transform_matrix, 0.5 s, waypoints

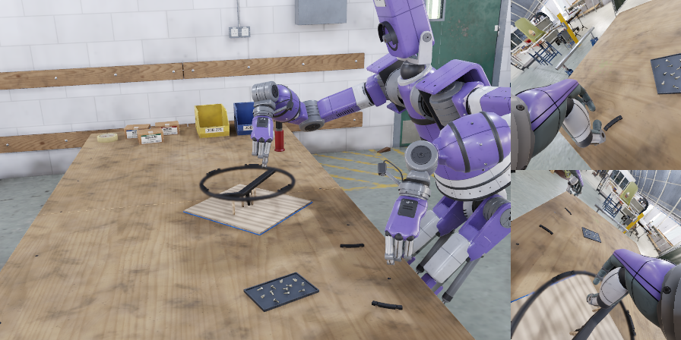R 548 -40 173, 7 -1 -100, 24 97 1, 12, tips 15 28 125, 15 66 126, 6 43 74, -10 40 66. L 361 510 110, 0 -9 -100, -59 -81 7, 11, tips 18 -28 107, 17 -66 108, 6 -44 74, -10 -40 66. Base. Camera 775 1411 646, -13 -94 -32, -99 15 -4
right matrix: -0.968 0.240 0.068 0.548 0.241 0.971 -0.006 -0.040 -0.067 0.011 -0.998 0.173; gripper: 0.012; thumb: 0.015 0.028 0.125; index: 0.015 0.066 0.126; middle: 0.006 0.043 0.074; ring: -0.010 0.040 0.066
left matrix: 0.809 -0.588 0.002 0.361 -0.586 -0.806 -0.087 0.510 0.053 0.069 -0.996 0.110; gripper: 0.011; thumb: 0.018 -0.028 0.107; index: 0.017 -0.066 0.108; middle: 0.006 -0.044 0.074; ring: -0.010 -0.040 0.066
base: 0.000 0.000 0.000

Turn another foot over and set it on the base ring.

right matrix: -0.968 0.240 0.067 0.548 0.241 0.971 -0.006 -0.041 -0.067 0.010 -0.998 0.172; gripper: 0.011
left matrix: 0.855 -0.519 -0.002 0.347 -0.519 -0.855 -0.003 0.538 0.000 0.004 -1.000 0.057
